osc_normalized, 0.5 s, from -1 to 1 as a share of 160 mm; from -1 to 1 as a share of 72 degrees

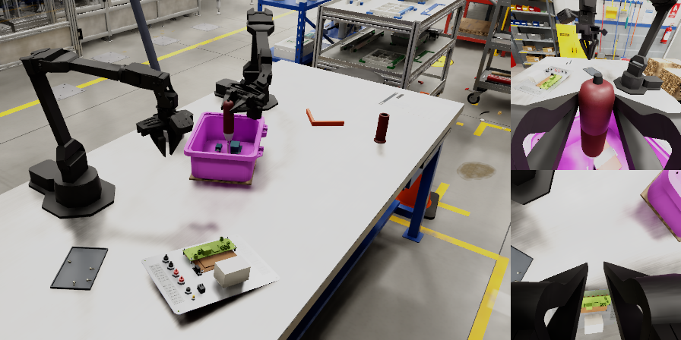R 333 -359 202, 2 0 -100, 30 95 1, 18. L 323 -73 226, -7 -96 -26, -100 7 1, 35. Camera 1162 -1195 852, -47 72 -52, 83 56 3

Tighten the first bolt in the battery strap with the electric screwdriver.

[0.000, 0.000, 0.000, 0.000, 0.000, 0.000, 0.45, 0.000, 0.023, -0.013, -0.012, 0.000, 0.003, 0.25]
